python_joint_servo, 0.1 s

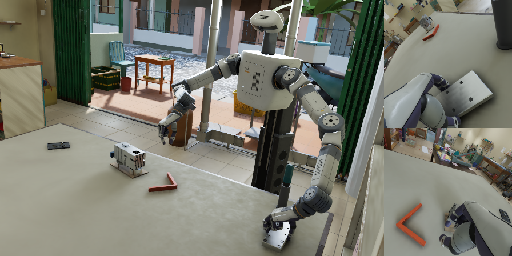R joints 57 27 -74 100 26 -71 80, 587 -16 172, 6 23 -97, 100 -5 5, 9, tips 15 30 124, 15 65 125, 6 44 74, -10 40 66, -21 39 59. L joints 36 67 -68 42 140 -66 -115, 414 592 16, 0 0 -100, -47 88 0, 60, tips 15 -10 124, 24 -85 125, 7 -85 125, -9 -41 57, -21 -41 52. Torso joints 761. Base. Camera 1280 1290 778, -50 -80 -34, -86 51 9
right.servo_j([0.997, 0.467, -1.293, 1.747, 0.459, -1.235, 1.390])
right.gripper.move(0.009)
right.move_thumb(0.015, 0.030, 0.124)
right.move_index(0.015, 0.065, 0.125)
right.move_middle(0.006, 0.044, 0.074)
right.move_ring(-0.010, 0.040, 0.066)
right.move_little(-0.021, 0.039, 0.059)
left.servo_j([0.620, 1.176, -1.184, 0.740, 2.452, -1.152, -2.000])
left.gripper.move(0.060)
left.move_thumb(0.015, -0.010, 0.124)
left.move_index(0.024, -0.085, 0.125)
left.move_middle(0.007, -0.085, 0.125)
left.move_ring(-0.009, -0.041, 0.057)
left.move_little(-0.021, -0.041, 0.052)
torso.move(0.761)
base.move(0.000, 0.000, 0.000)

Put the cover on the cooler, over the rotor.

right.move_ring(-0.010, 0.040, 0.065)
left.servo_j([0.620, 1.174, -1.184, 0.737, 2.452, -1.155, -2.002])
left.gripper.move(0.045)
left.move_thumb(0.018, -0.051, 0.114)
left.move_index(0.022, -0.064, 0.122)
left.move_middle(0.005, -0.065, 0.120)
left.move_ring(-0.010, -0.044, 0.056)
left.move_little(-0.021, -0.042, 0.051)
